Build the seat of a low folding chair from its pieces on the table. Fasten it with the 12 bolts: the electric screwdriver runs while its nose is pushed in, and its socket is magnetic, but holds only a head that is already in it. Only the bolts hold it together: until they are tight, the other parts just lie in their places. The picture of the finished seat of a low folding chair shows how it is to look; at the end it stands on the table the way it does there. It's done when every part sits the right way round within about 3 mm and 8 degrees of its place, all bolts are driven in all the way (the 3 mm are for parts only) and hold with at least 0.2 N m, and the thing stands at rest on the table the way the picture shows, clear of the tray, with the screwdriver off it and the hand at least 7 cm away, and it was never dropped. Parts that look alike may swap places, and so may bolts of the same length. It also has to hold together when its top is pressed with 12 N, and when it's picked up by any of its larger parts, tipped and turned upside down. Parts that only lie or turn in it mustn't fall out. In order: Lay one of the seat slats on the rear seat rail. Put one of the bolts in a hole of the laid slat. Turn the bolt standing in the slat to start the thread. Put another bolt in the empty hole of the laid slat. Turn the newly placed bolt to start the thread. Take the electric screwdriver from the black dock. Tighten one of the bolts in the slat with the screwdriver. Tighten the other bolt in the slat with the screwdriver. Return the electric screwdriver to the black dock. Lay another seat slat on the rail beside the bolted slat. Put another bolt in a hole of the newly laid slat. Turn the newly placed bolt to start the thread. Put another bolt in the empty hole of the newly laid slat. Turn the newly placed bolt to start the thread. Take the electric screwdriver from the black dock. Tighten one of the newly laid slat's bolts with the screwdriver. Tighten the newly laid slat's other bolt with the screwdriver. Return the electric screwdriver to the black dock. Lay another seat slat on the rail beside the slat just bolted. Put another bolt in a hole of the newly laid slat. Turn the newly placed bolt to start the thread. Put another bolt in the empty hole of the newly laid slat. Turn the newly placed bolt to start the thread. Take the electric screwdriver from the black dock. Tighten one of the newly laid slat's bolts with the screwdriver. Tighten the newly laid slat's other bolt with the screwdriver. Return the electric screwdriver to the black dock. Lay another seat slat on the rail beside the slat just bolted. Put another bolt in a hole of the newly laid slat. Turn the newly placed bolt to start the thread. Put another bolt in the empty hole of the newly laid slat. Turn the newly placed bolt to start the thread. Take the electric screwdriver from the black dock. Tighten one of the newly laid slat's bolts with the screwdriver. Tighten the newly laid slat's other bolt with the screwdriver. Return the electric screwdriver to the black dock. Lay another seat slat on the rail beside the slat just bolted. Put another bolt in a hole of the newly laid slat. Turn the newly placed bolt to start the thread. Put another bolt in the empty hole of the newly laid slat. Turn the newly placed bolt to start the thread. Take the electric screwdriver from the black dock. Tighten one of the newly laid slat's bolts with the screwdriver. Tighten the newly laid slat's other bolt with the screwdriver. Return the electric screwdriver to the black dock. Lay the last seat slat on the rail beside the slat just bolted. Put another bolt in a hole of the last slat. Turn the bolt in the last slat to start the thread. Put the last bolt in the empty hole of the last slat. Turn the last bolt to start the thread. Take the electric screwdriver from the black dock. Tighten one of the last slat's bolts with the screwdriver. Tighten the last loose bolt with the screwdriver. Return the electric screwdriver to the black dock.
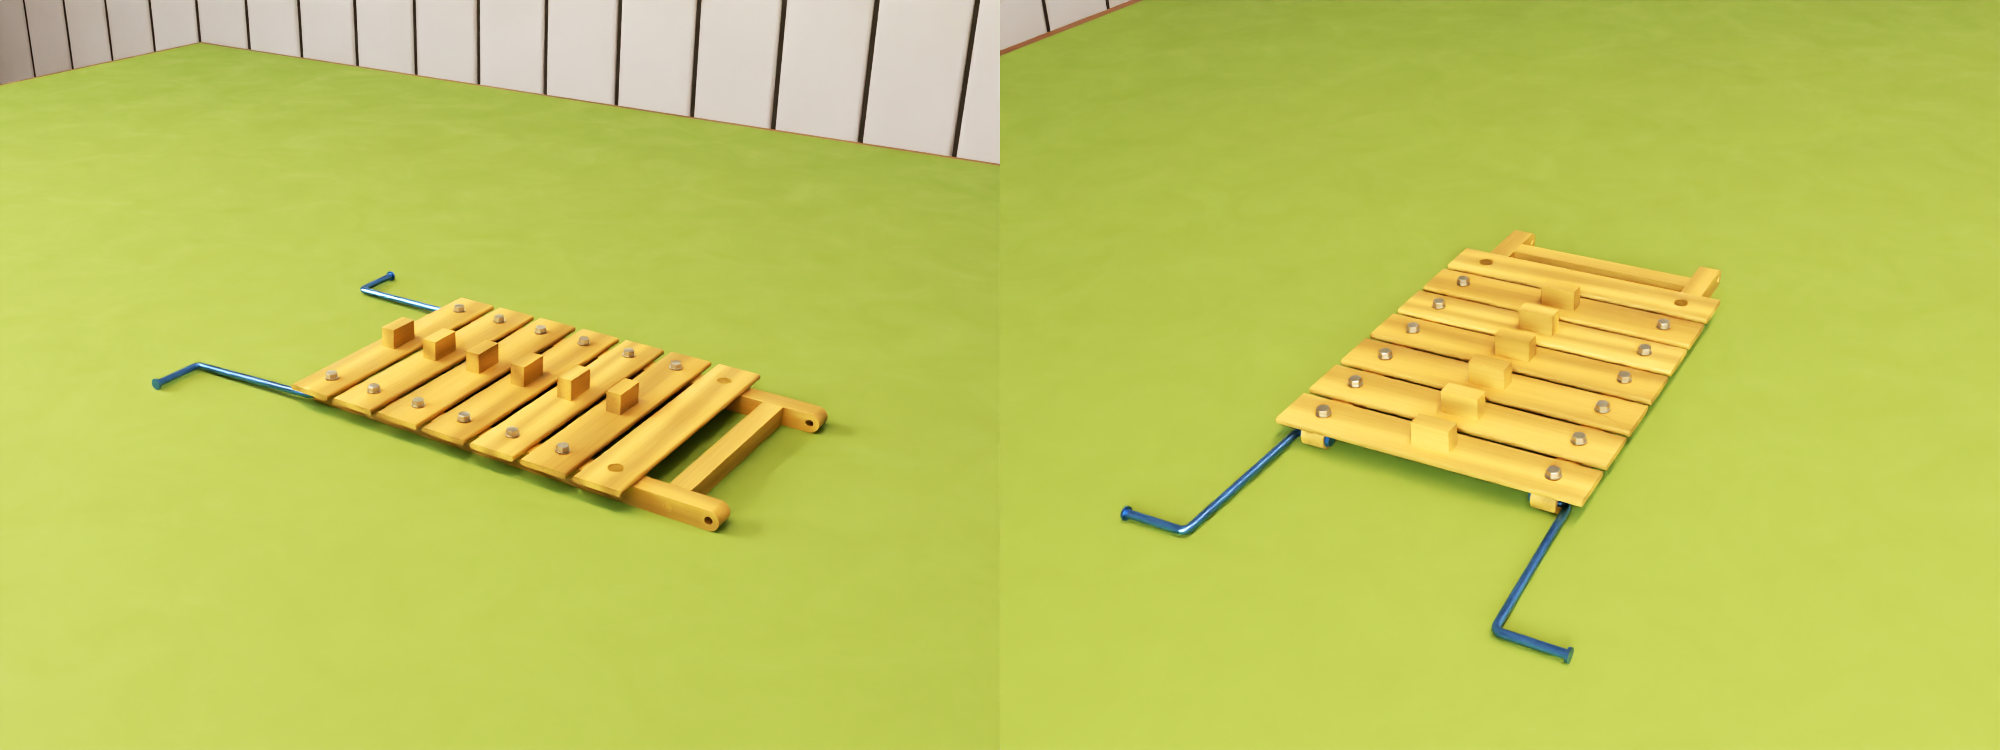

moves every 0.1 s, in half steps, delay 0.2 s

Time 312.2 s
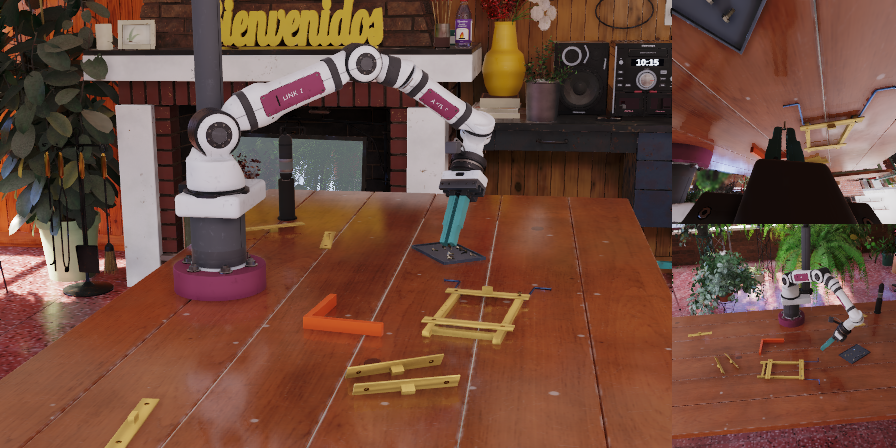C513 R551611669470571436585490449006

R502524419464482526500
R502528447476488518500
R502528472486492509500
R502526488
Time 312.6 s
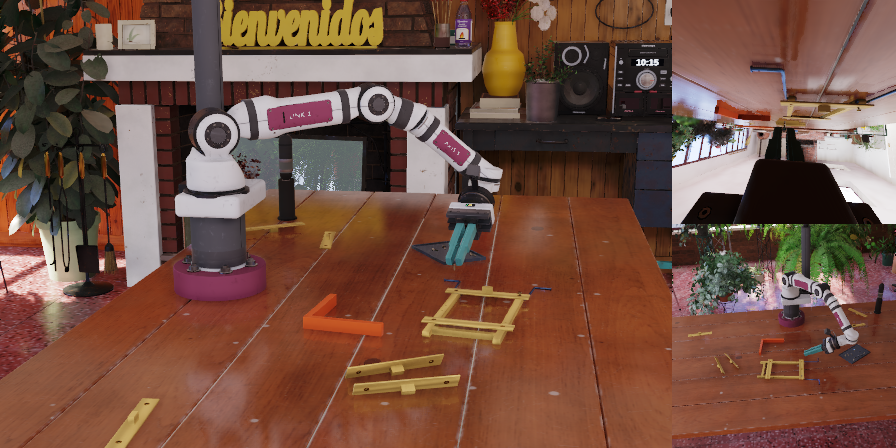C513 R552614651467543416593497463006

R503520496
R504512501
R502506500
R502502500
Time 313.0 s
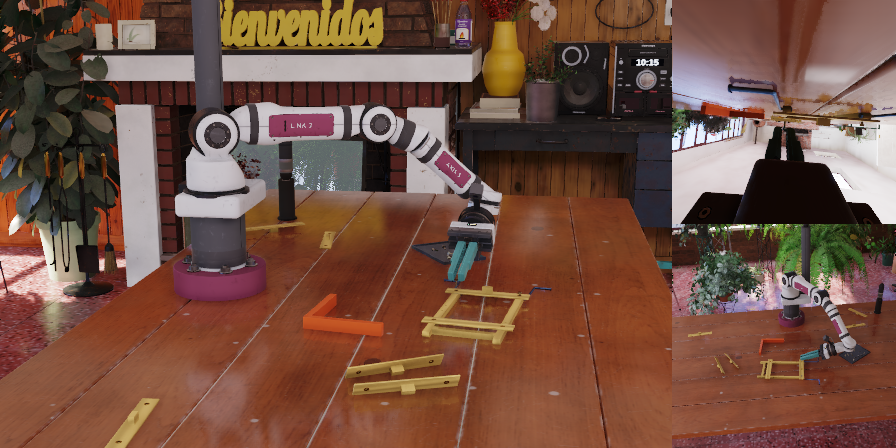C513 R552619647468537413594499466006

hold
hold
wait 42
R498500502
R498502502
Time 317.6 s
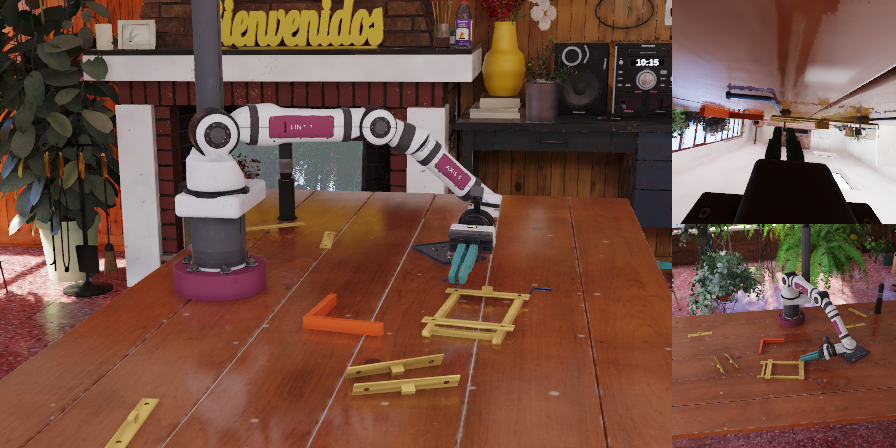C513 R553620647469537412594499466006

R500504500
R500504500
hold
R500504500
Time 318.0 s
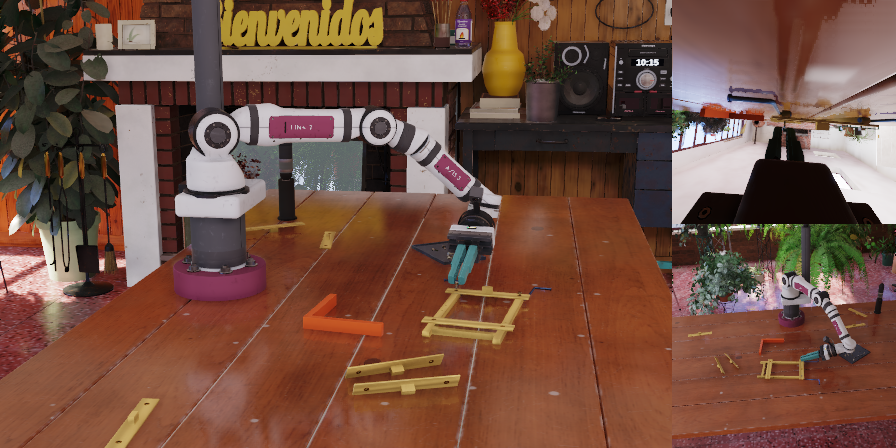C513 R553620647469537412594499466006

R500504500
R500504500
hold
hold
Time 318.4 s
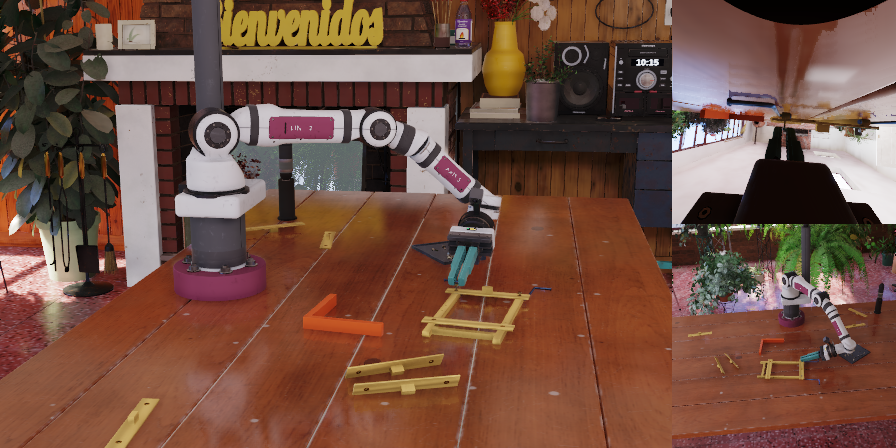C513 R553621648469537412594499466006

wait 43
R502500502
hold
hold
hold
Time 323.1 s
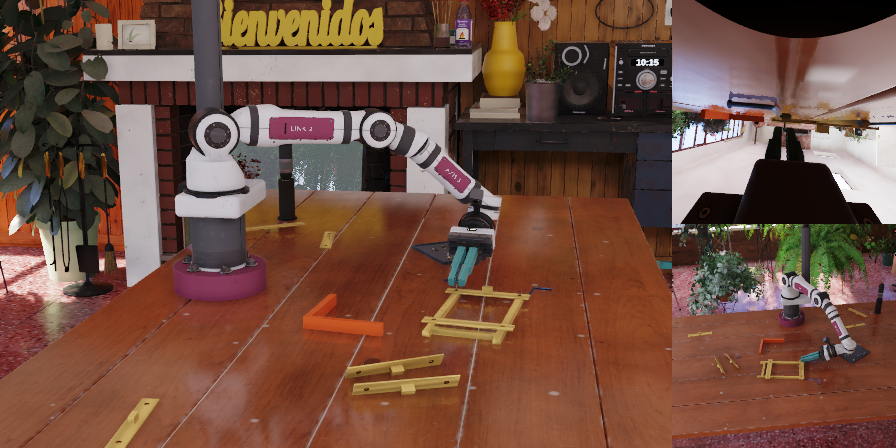C513 R553621648469537412594499466006

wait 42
R500500500498500500500
R500502500
hold
R500502500
R500504500
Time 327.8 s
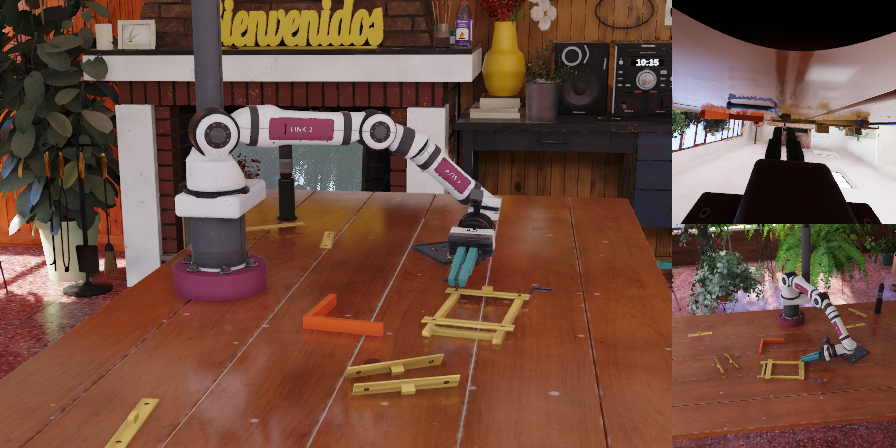C513 R553621648469536412594499466006

hold
R500502500
R500502500
hold
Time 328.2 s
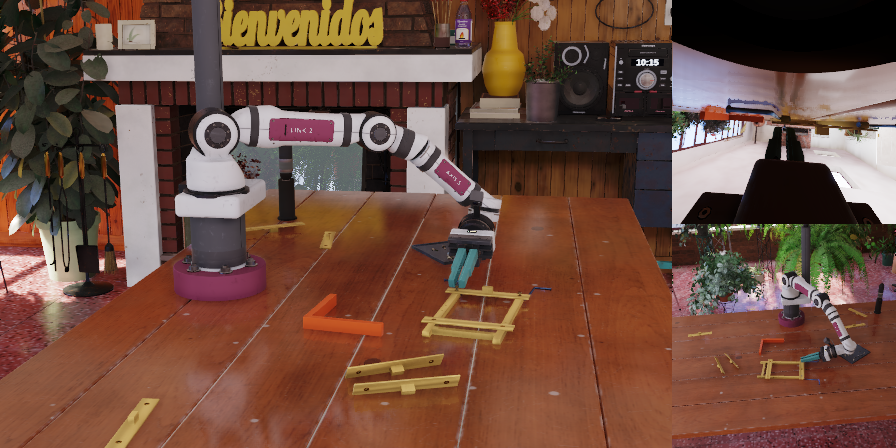C513 R553622648469536412594499466006

R500504500
hold
hold
hold
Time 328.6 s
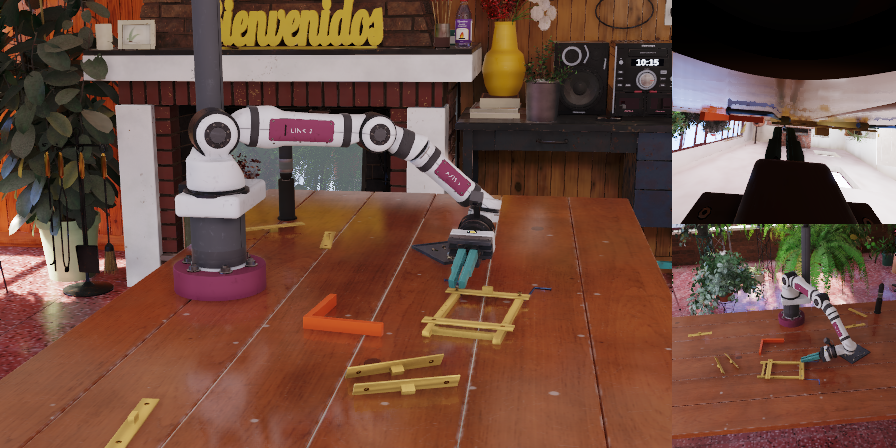C513 R553622648469536412594499466006

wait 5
R498502500
hold
R500502500500500500500
hold
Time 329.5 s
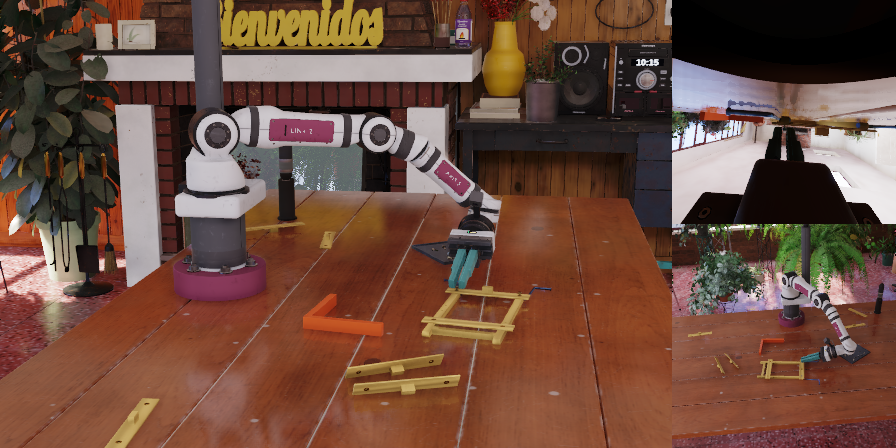C513 R553622648469536412594498466006

hold
hold
hold
hold
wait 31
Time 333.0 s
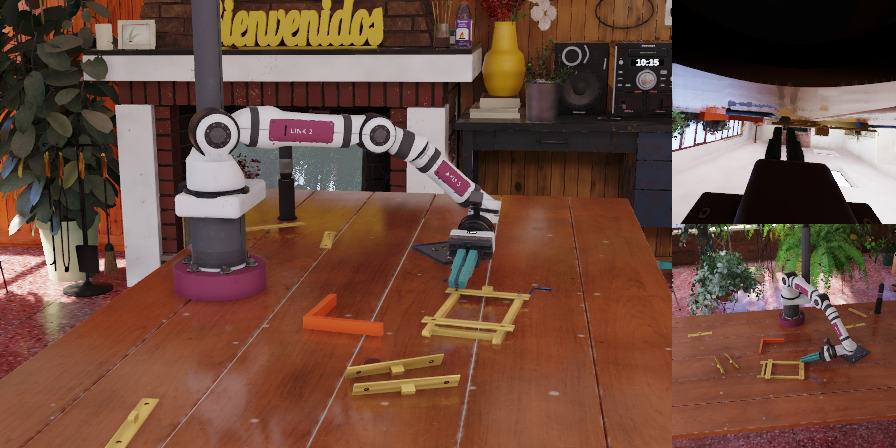C513 R553622648469535412594499466006

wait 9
R500502500500500500510
hold
hold
R500500500
hold
hold
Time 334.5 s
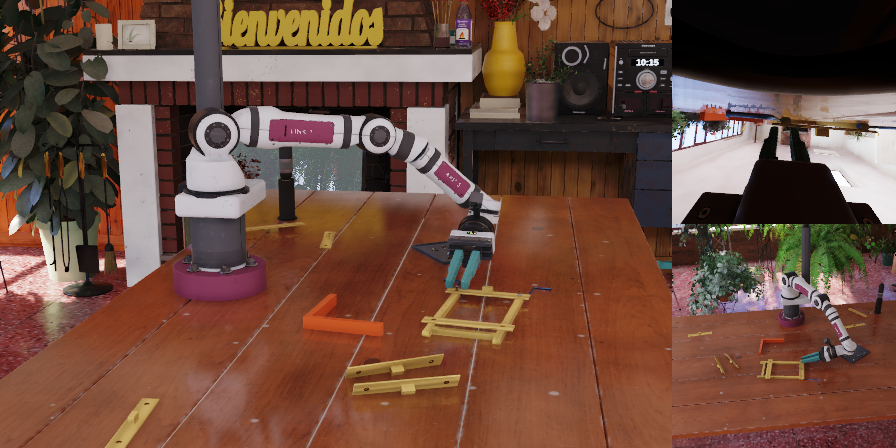C513 R553622648469535412594499466016

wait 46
R500498500
R500494500
R498490500
R498488498504498501500
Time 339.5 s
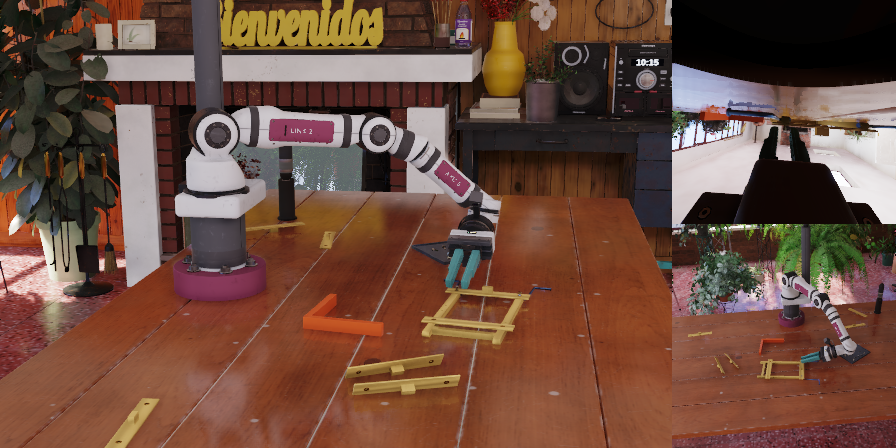C513 R553622648469535412594498466016

R501486496509492504500
R503488495517484507504
R505492495531472510500
R505498497544460515500
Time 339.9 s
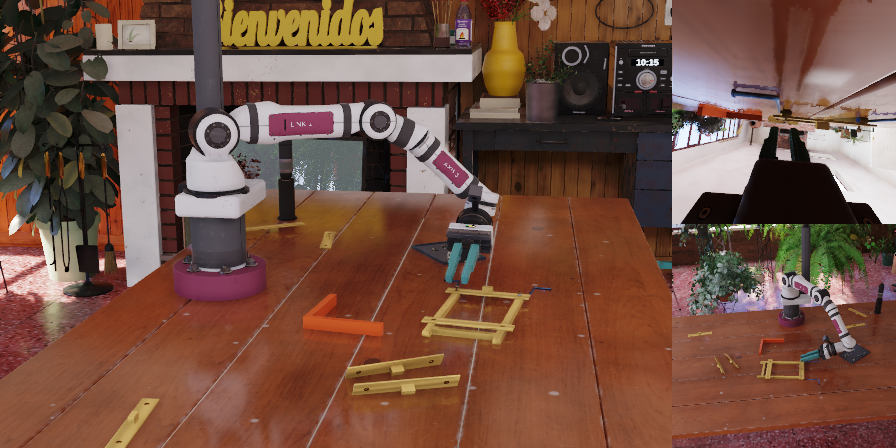C513 R553619647472539412595502470016

R504504499555450519500
R504506501563446521500
R503508505567444521500
R503506507567442521500
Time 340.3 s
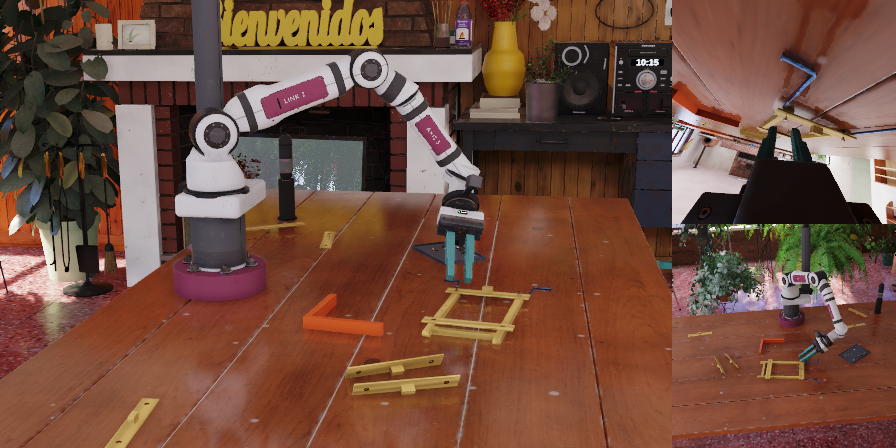C513 R554620646495569428598519511020

R500504508563444521500
R498502508562448518500
R499500506556450517500
R499500504550456516500
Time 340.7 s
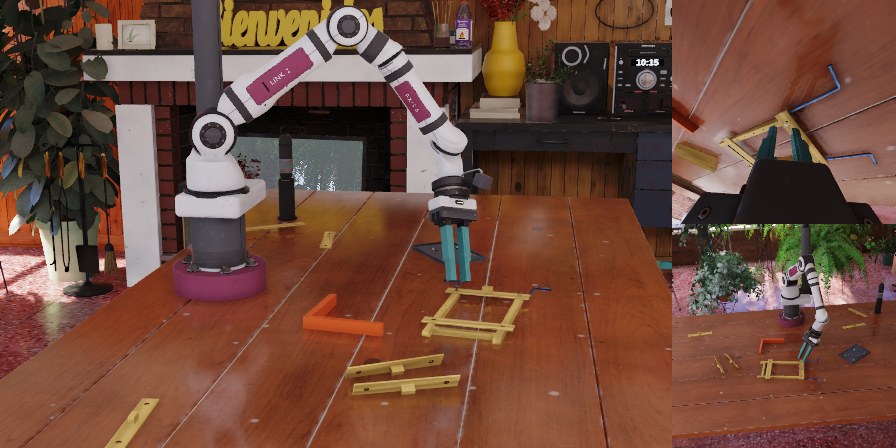C513 R554621648504593462583518553020

R500504502540464512500
R498508502529474508500
R498510502517484505500
R502512502510492502500
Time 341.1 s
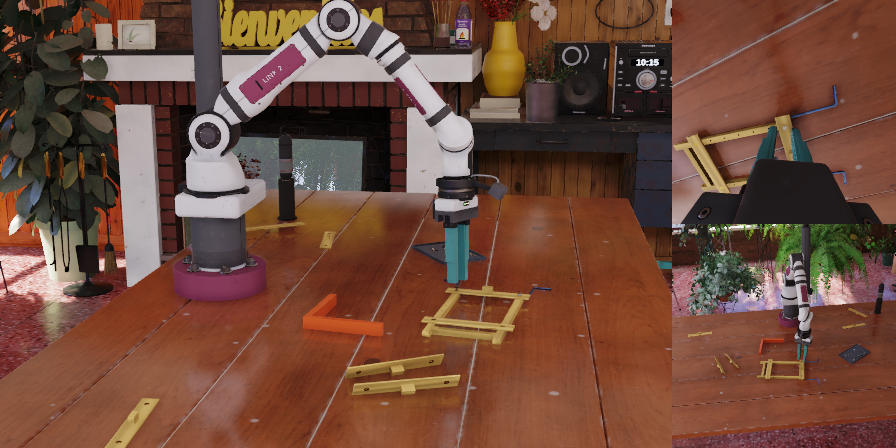C513 R554622649500600497561502579020

R500512500
R498510500
R498506500
hold
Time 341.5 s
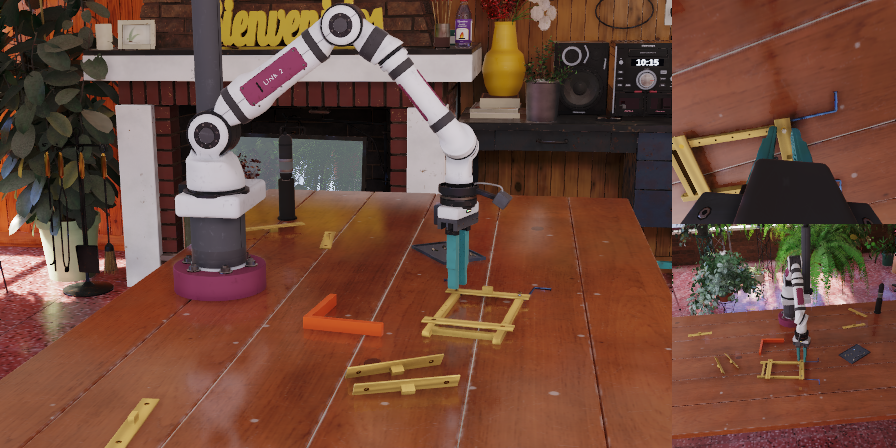C513 R554624649499600502558499582020

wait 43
R500502500
R500502500500500502493
hold
hold
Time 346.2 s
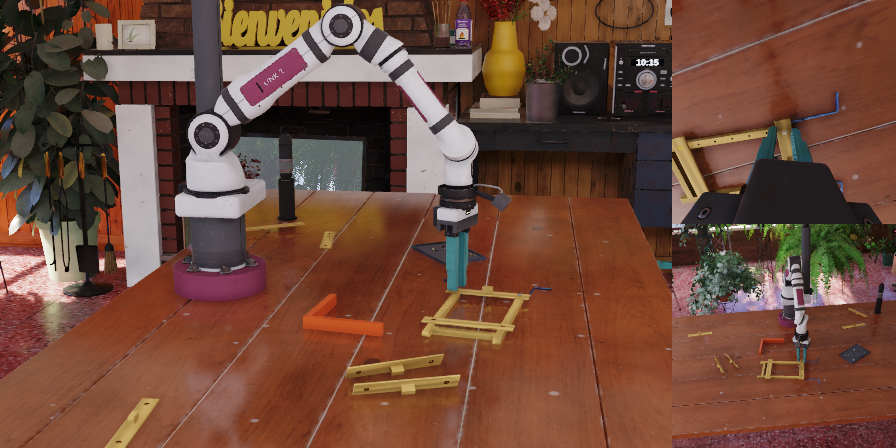C513 R554625649499600502558499582020

hold
hold
hold
R500500500500500500495
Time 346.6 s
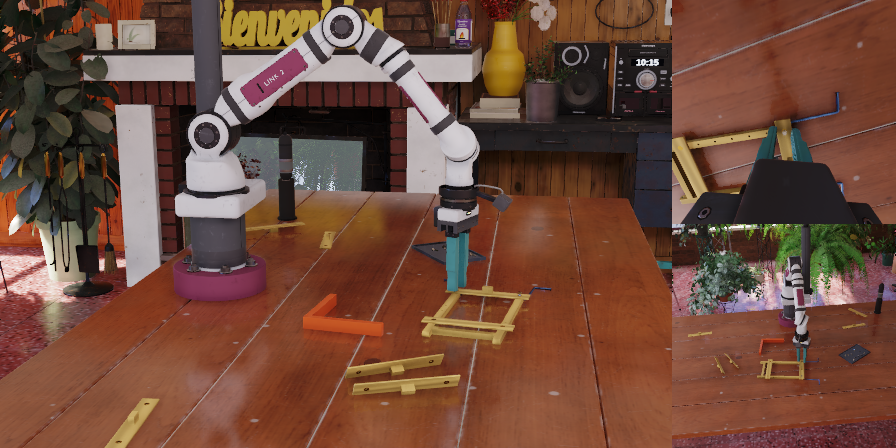C513 R554625649498600502558500582013

hold
R500500500500500500497
hold
R500500500500510498500
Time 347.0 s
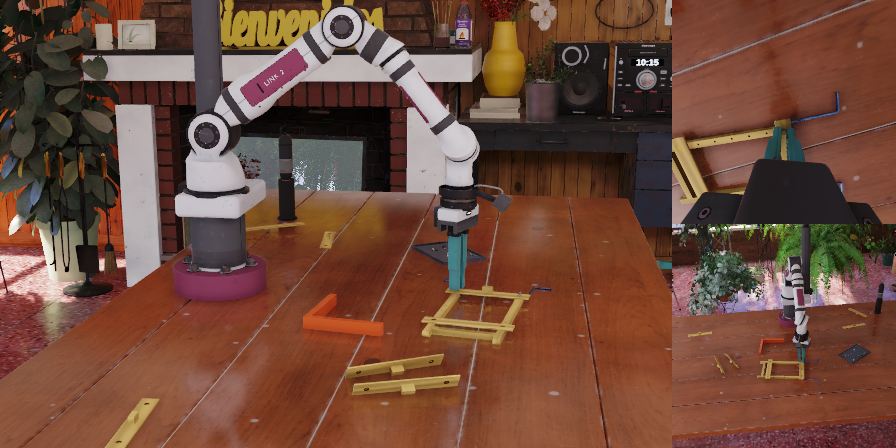C513 R554625649498600502558500582006

R500502500500550498500
R500502500500590500500
R500502500500610500500
R500502500500614500500
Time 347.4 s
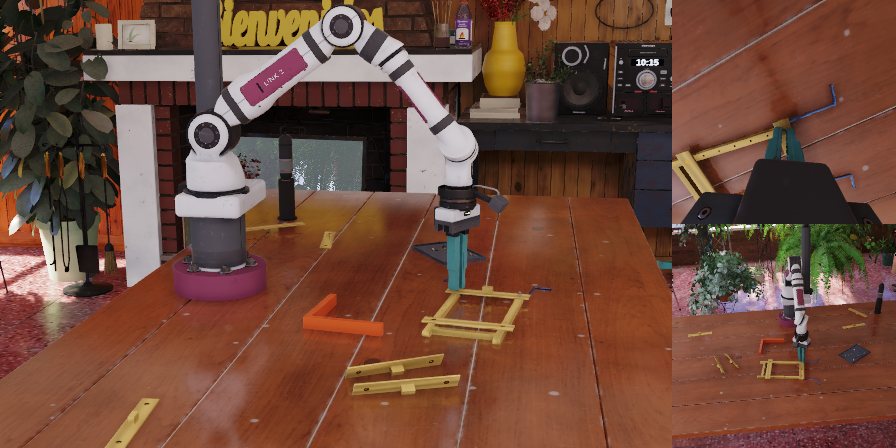C513 R554625648499600502582499557006

R500502500500612500500
R500502500500612500500
R500502498500612498500
R500502498500614498500
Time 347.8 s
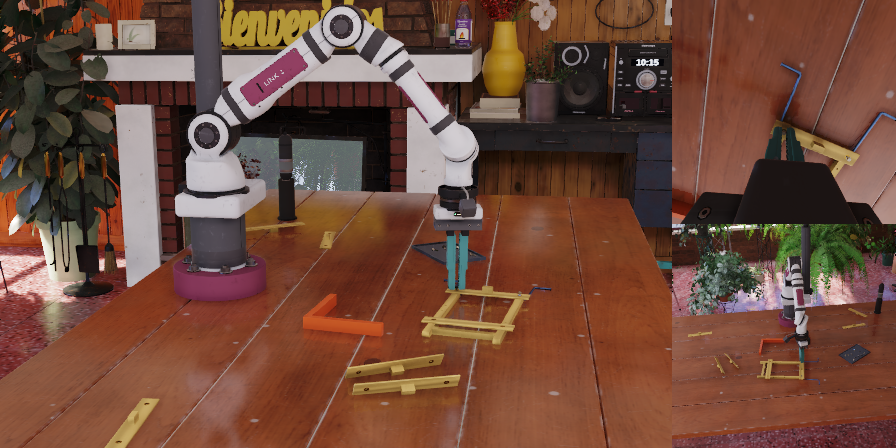C513 R553625648501600502599499488006

R500502500500614500500
R500502500500612500500
R500502500500612500500
R500502500500612500500
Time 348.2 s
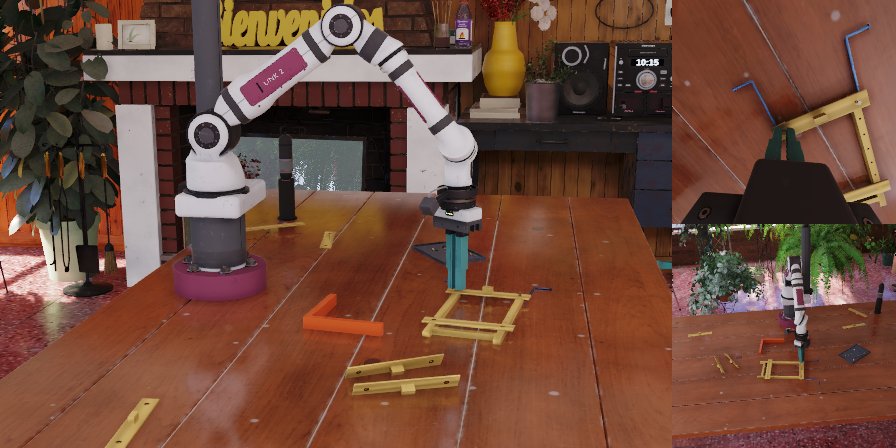C513 R552625648503600501558499418006

R500502500502612500500
R500502498502602500500
R498502498500562500500
hold
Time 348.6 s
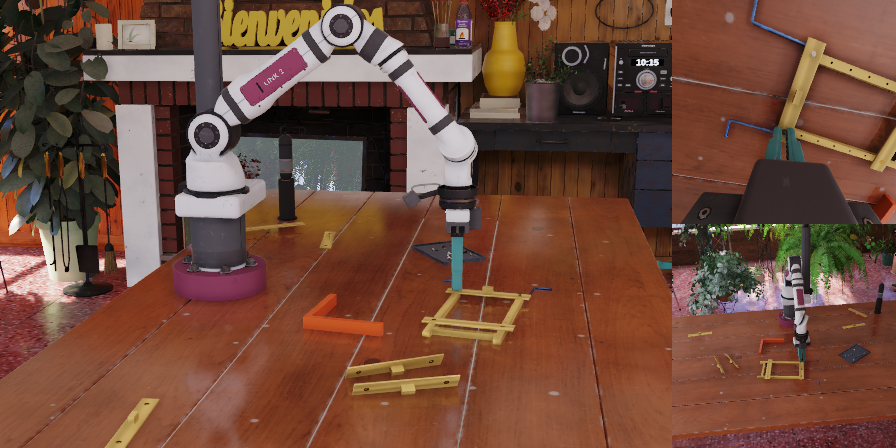C513 R551625649502600499471499404006

hold
R500502500500500500500
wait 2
R500502500500516500500
R500502500500558500500
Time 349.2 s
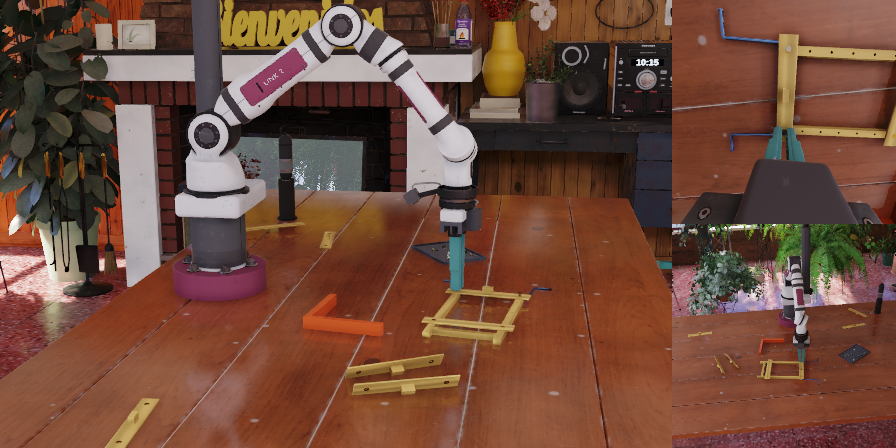C513 R551625649503600498461499408006

R500502500500594500500
R500502500502610500500
R498502500502612500500
R498502500502612500500
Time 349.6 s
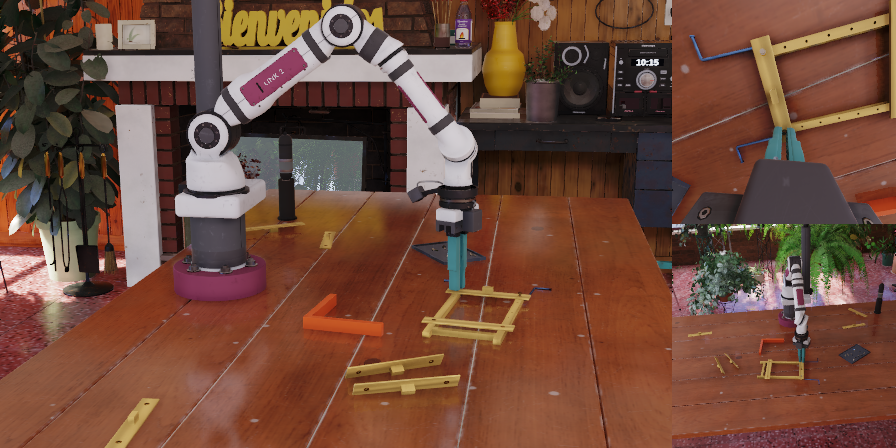C513 R551625649501600497423499437006

R498502502500612500500
R500502502500614500500
R500502502502612500500
R500502502502612498500
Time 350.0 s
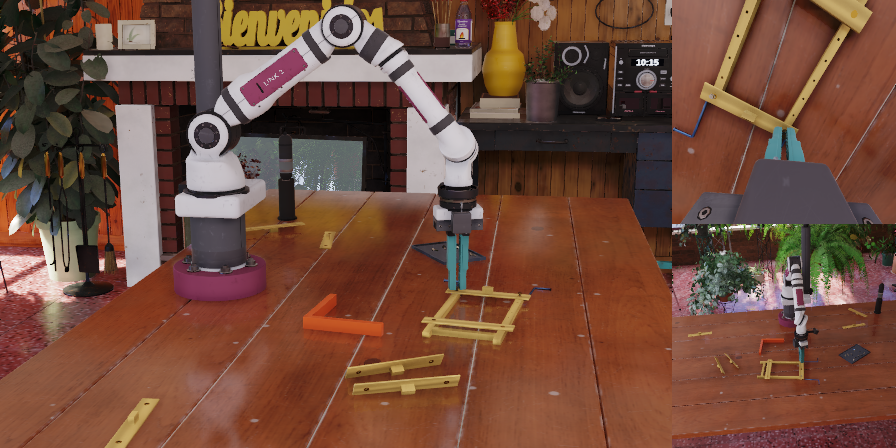C513 R552625650499600498401500515006

R500502500502612498500
R500502502502612500500
R500502502502612500500
R500502502500612500500
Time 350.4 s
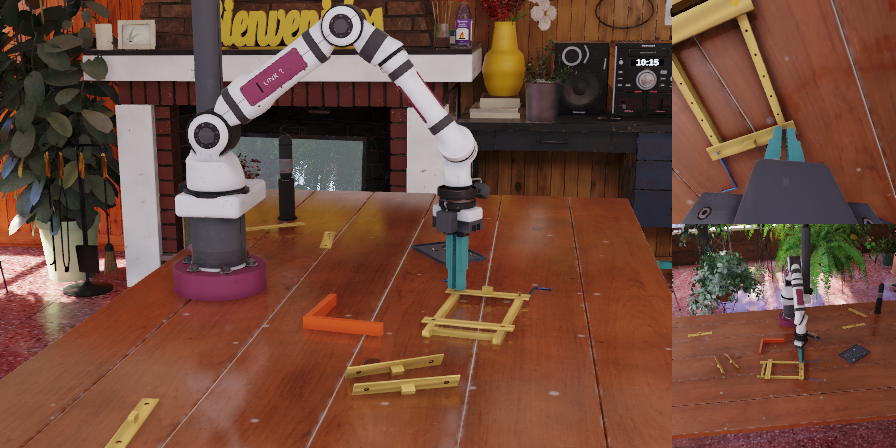C513 R553625650499600500445499583006

R500502500500596500508
R500502500500552498500
R500502500500516498500
hold
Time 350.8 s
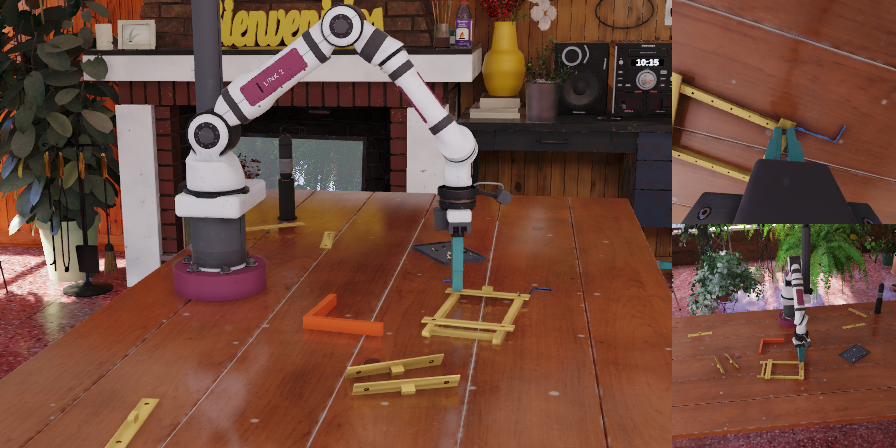C513 R554625649499600501514499599013

R502498500500482500500
R500498500500440500500
R500498500500406502500
R500500500498392502500
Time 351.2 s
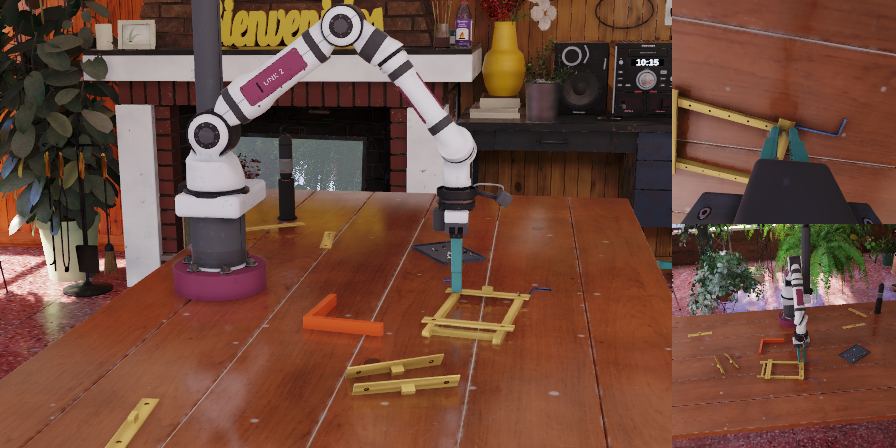C513 R554625649499600501506499600014

R500500502500390500500
R500500500500388500500
R500500500500388500500
R500500500498388500500
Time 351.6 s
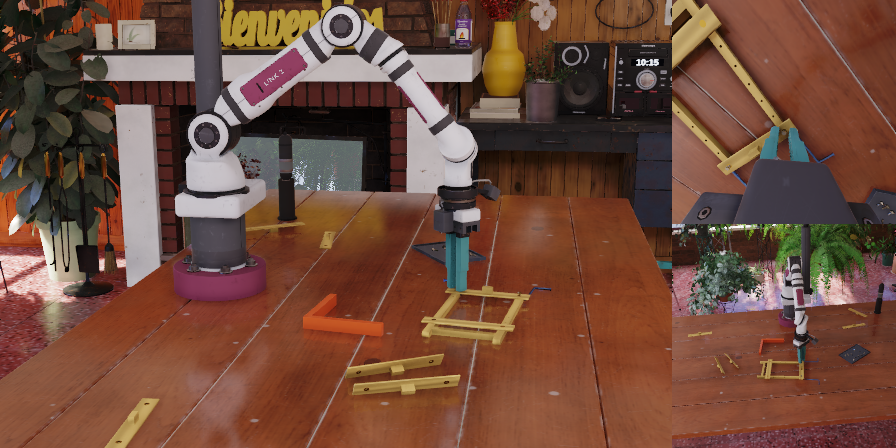C513 R553625650499600500433500574014

R500500500498390500500
R500500500500390502500
R500500500500388502500
R500500500498388500500
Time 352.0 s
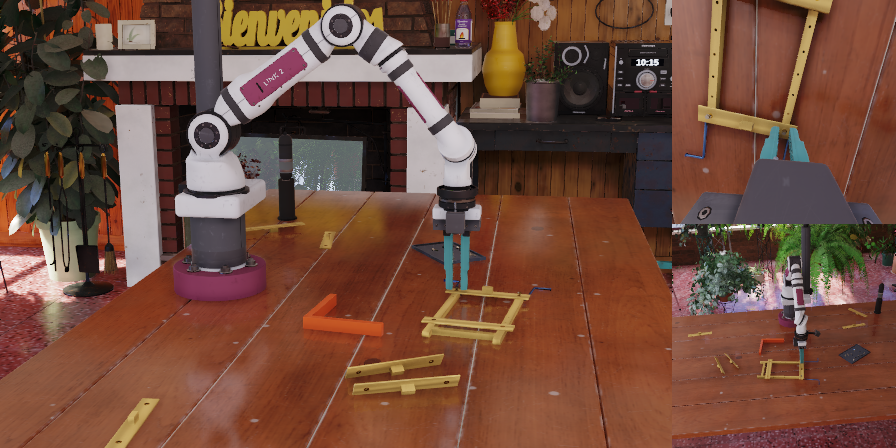C513 R552625650500600498400500501014

R500500500498390500500
R500500500498390502500
R500500500500390502500
R500500500500390502500
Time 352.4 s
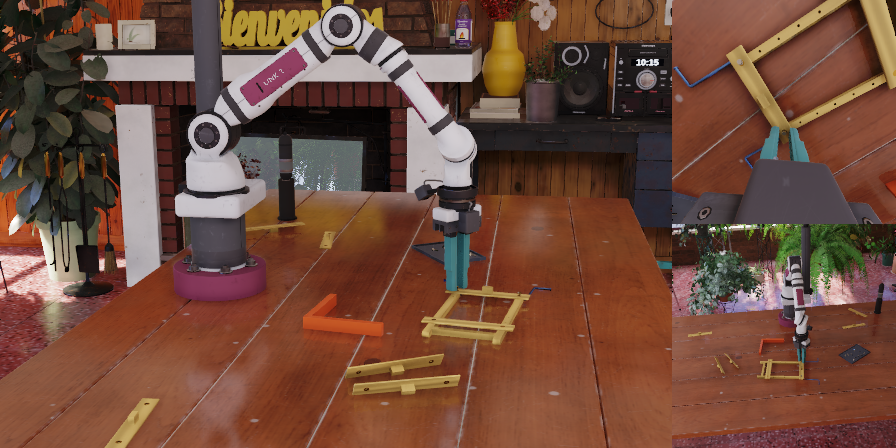C513 R551625649502600498424500435014

R500500500498388500500
R500500500498388500500
R498500500498388500500
R500500500500390500500
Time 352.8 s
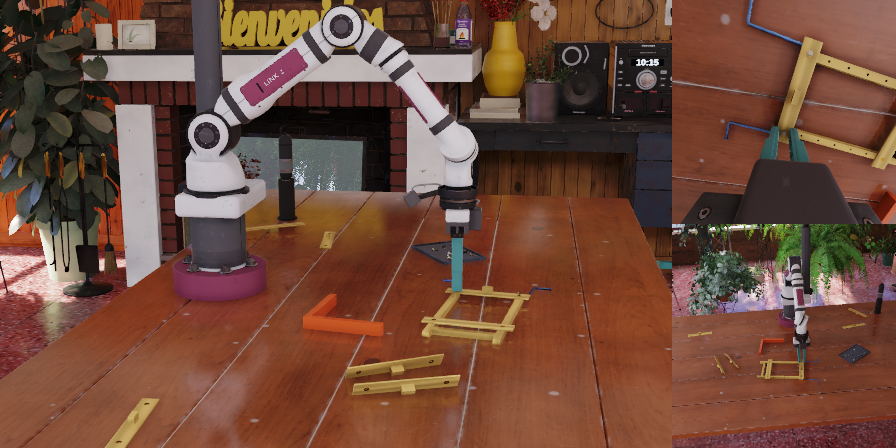C513 R551625648503600499507499400014

R500500500500406500494
R500500500498448500500
hold
R500500500500500500497
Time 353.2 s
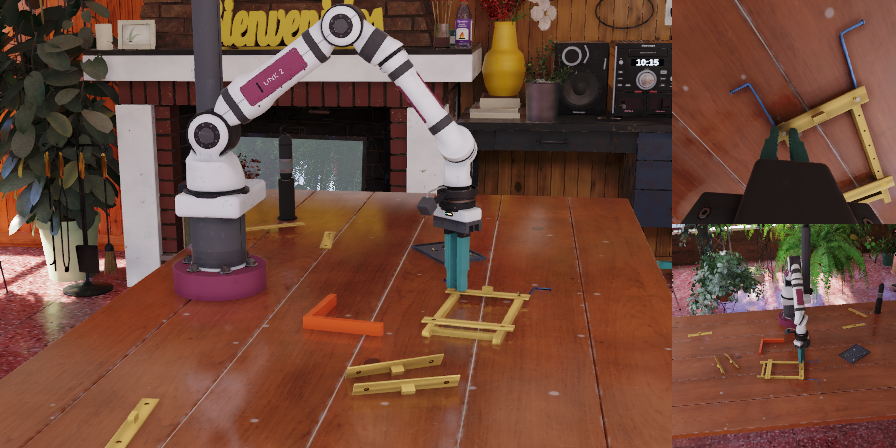C513 R552625648503600501571498429012

hold
hold
R500500500500516500500
R500500500500558500500
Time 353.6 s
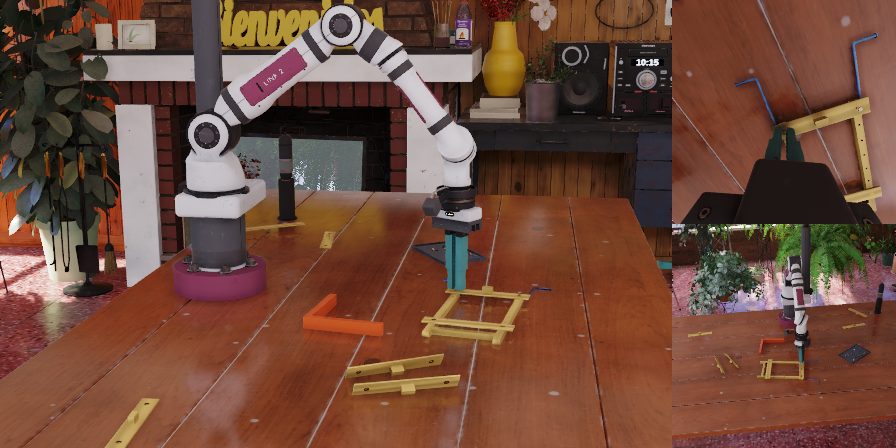C513 R552625648503600501572498431006

R500500500500594500500
R500500500502610500500
R500500500502610500500
R500500500502612500500
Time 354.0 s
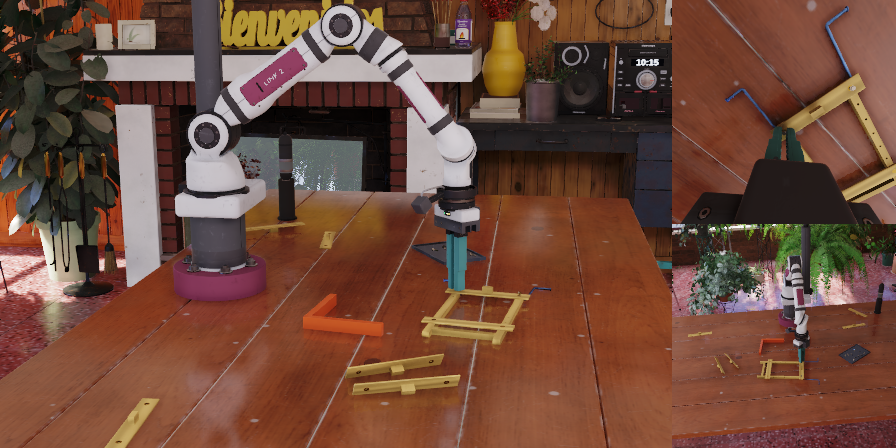C513 R551625648503600499532498405006

R500500500502612500500
R500500500500610500500
R500500500500610500500
R500500500502610498500
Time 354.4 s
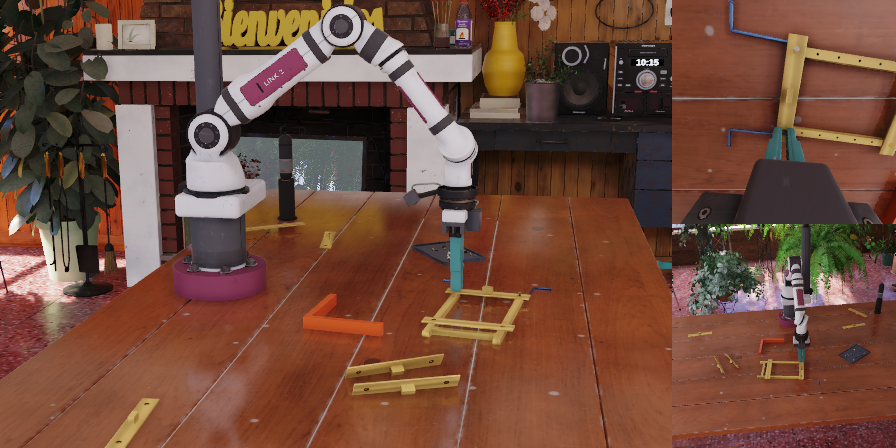C513 R551625649502600498452499413006

R500500500502612498500
R500500500500612500500
R500500500500610500500
R500500500502610498500
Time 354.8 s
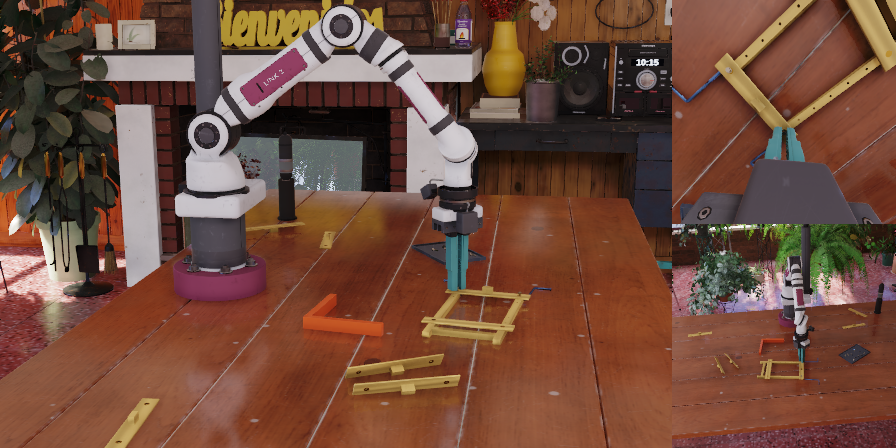C513 R551625650500600498403500476006

R500500500502612498500
R500500500500612500500
R500500500500610500500
R500500500502610498500
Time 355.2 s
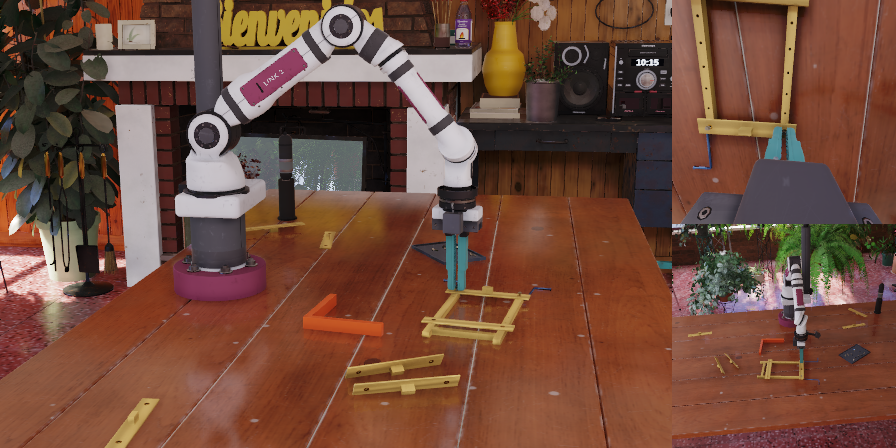C513 R552625650499600499411500546006

R500500500502612498500
R500500500500610500500
R500500500500594500510
R500500500500552500500
